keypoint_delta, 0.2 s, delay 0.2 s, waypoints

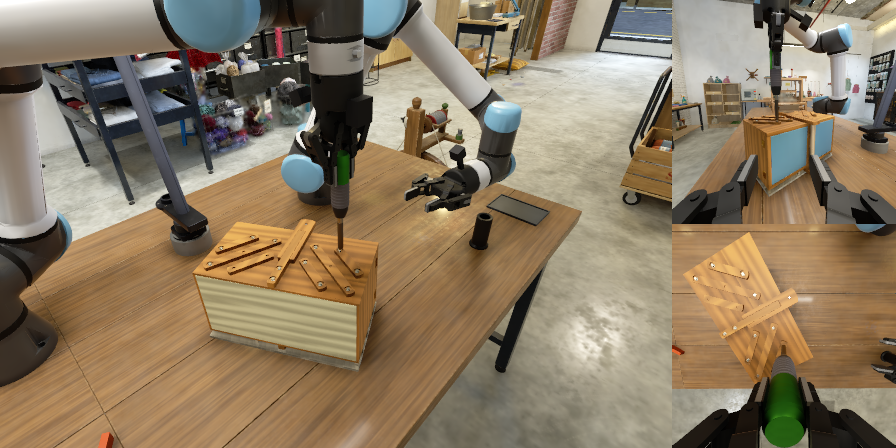R -2 272 554, 1 100 0, 70 0 72, 31. L 176 429 711, -81 -1 -59, -59 0 81, 55. Camera 619, -1 57 82, 100 3 0

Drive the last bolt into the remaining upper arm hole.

R499503500508500507494500493 L500500500
